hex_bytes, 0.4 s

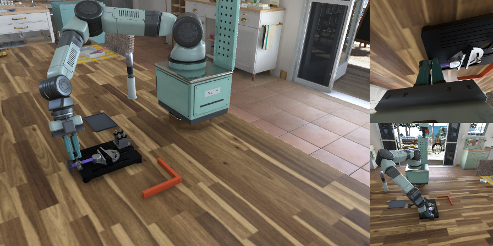R -354 558 810, 23 91 -35, 82 1 57, 11. Camera 613, 0 47 88, 100 -1 0

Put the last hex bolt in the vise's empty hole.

8187FE812800800800FFF
